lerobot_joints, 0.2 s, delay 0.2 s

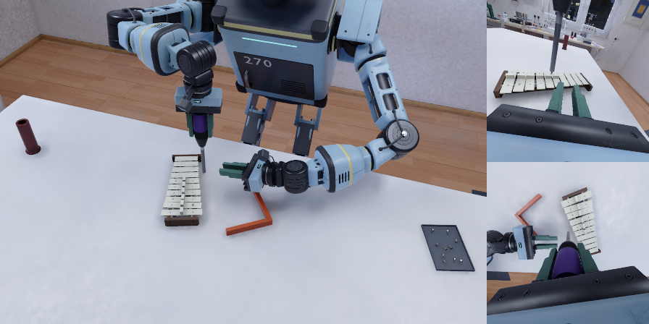R joints 132 22 -89 90 -80 94 -127, 528 -72 238, 4 1 -100, 27 -96 1, 38. L joints 80 35 -74 94 139 -34 94, 488 -24 86, 0 -99 -17, -100 0 0, 17. Torso joints 373. Base. Camera 1372 341 965, -70 -25 -67, -33 94 0
{"right_j1.pos": 132.0, "right_j2.pos": 21.9, "right_j3.pos": -89.4, "right_j4.pos": 90.1, "right_j5.pos": -80.3, "right_j6.pos": 93.8, "right_j7.pos": -127.0, "right_grip.pos": 34, "left_j1.pos": 80.2, "left_j2.pos": 35.1, "left_j3.pos": -74.0, "left_j4.pos": 94.4, "left_j5.pos": 138.9, "left_j6.pos": -33.9, "left_j7.pos": 94.3, "left_grip.pos": 16, "t1.pos": 372.5, "forward.pos": 0.0, "left.pos": 0.0, "turn_left.pos": 0.0}

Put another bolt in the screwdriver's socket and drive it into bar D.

{"right_j1.pos": 129.1, "right_j2.pos": 21.9, "right_j3.pos": -90.3, "right_j4.pos": 74.3, "right_j5.pos": -84.0, "right_j6.pos": 93.6, "right_j7.pos": -143.0, "right_grip.pos": 1, "left_j1.pos": 101.3, "left_j2.pos": 23.9, "left_j3.pos": -95.6, "left_j4.pos": 93.3, "left_j5.pos": 126.1, "left_j6.pos": -27.9, "left_j7.pos": 116.3, "left_grip.pos": 16, "t1.pos": 372.9, "forward.pos": 0.0, "left.pos": 0.0, "turn_left.pos": 0.0}
